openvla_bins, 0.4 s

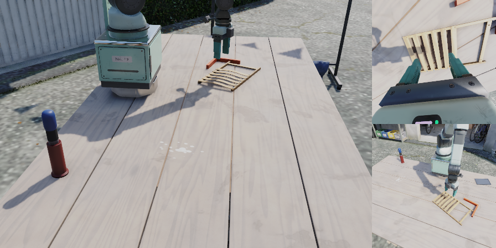R 154 -306 1617, 0 88 48, 53 -41 74, 70. Camera 634, 0 -88 -48

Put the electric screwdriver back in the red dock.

done
